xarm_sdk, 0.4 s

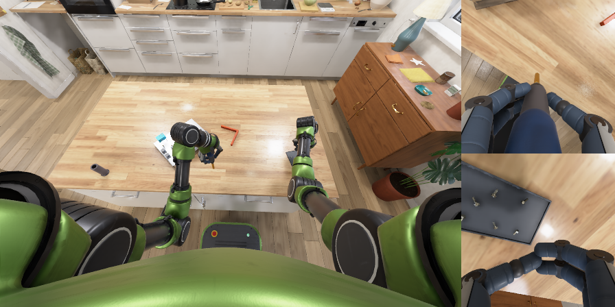R 625 -400 73, 29 -4 -96, 71 68 19, 0, tips 0 -5 128, 12 5 129, -12 3 130. L 441 105 240, 0 0 -100, 50 -86 -1, 19, tips 0 18 145, 12 -18 146, -12 -20 146. Base. Camera 101 2 876, 50 2 -87, 4 -100 0
right.set_servo_cartesian([625.2, -400.2, 73.2, 168.8, 13.1, 131.4])
right.set_gripper_position(0)
right.move_thumb(0.0, -4.7, 127.6)
right.move_index(11.5, 4.6, 129.4)
right.move_middle(-11.5, 3.4, 129.5)
left.set_servo_cartesian([440.7, 104.6, 240.1, -179.7, 0.1, 30.2])
left.set_gripper_position(129)
left.move_thumb(0.0, 17.6, 145.2)
left.move_index(11.5, -17.7, 145.8)
left.move_middle(-11.5, -19.5, 146.5)
base.move(0.0, 0.0, 0.0)

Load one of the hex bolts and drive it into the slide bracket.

right.set_servo_cartesian([612.8, -372.2, 75.5, 162.5, 10.8, 136.9])
right.move_thumb(0.0, -2.9, 126.7)
right.move_index(11.5, 2.0, 128.1)
right.move_middle(-11.5, 1.4, 128.3)
left.set_servo_cartesian([446.7, 86.4, 239.2, -182.9, 2.7, 28.3])
left.set_gripper_position(29)
left.move_thumb(0.0, -8.6, 133.1)
left.move_index(11.5, 5.0, 135.0)
left.move_middle(-11.5, 6.3, 134.6)
base.move(0.1, 0.0, 0.0)
